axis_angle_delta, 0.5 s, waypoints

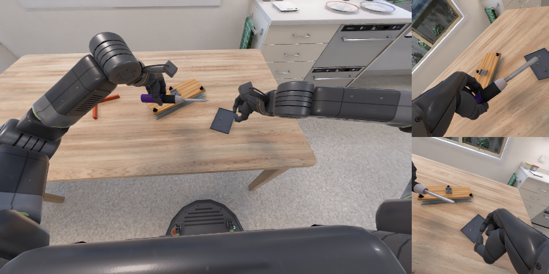R 437 -129 172, 5 38 -93, 100 -8 2, 1, tips 17 35 106, 18 59 107, 7 43 74, -10 40 66, -21 39 60. L 501 133 207, -1 1 -100, -99 11 1, 23, tips 17 -28 124, 20 -67 125, 4 -66 125, -13 -66 121, -27 -63 108. Base. Head -3 53. Camera 108 -5 558, 53 -4 -85, -6 -100 0

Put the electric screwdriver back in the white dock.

right position: 0.0 0.0 0.0; rotation: -0.05 -0.67 -0.74 0.1; thumb: 0.0 0.0 0.0; index: 0.0 0.0 0.0; middle: 0.0 0.0 0.0; ring: 0.0 0.0 0.0; little: 0.0 0.0 0.0
left position: 0.5 -0.1 1.1; rotation: -0.51 -0.81 -0.28 0.2; gripper: 0.9; thumb: -0.2 -2.8 -1.1; index: 0.0 1.6 -0.5; middle: 0.0 0.8 -0.3; ring: 0.1 0.2 0.0; little: -0.1 0.0 0.0
